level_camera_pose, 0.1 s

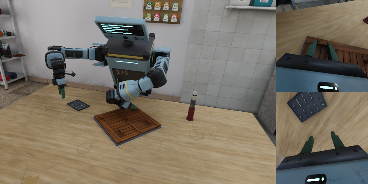R -477 516 1056, 0 100 1, 57 1 -82, 58. L -4 610 1103, 67 57 47, 58 -1 -82, 35. Base. Camera 646, 2 41 91, 100 -4 0
R381629514500600501557501418058 L499653526567557547558499418035 B500500500

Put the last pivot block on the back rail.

L499653526567557547557499418049
